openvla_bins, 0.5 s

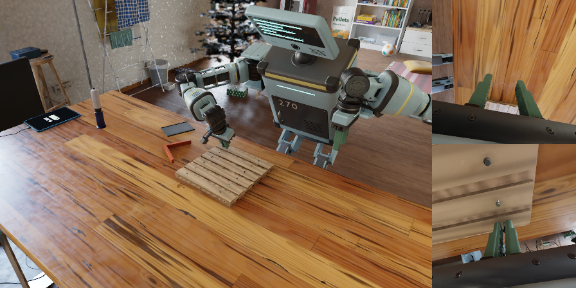R 42 5 1457, 24 56 80, -80 -35 48, 6. L 398 -3 1056, -1 85 53, -63 41 -66, 41. Base. Camera 818, 1 -85 -53

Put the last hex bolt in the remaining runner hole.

128 131 130 128 128 128 0 128 128 128 128 128 128 96 128 128 128
